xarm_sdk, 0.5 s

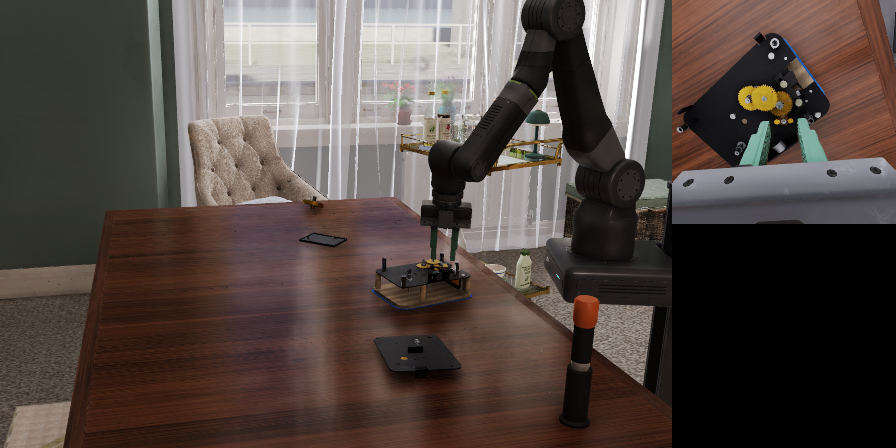R 453 140 862, 1 -7 -100, -100 8 -2, 32. Base. Camera 583 1813 1403, 7 -96 -27, -100 -7 1
arm.set_servo_cartesian([452.7, 140.2, 862.1, -179.0, -3.9, -94.4])
arm.set_gripper_position(246)
base.move(0.0, 0.0, 0.0)

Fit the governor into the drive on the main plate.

arm.set_servo_cartesian([452.1, 140.0, 845.9, -179.0, -3.9, -94.4])
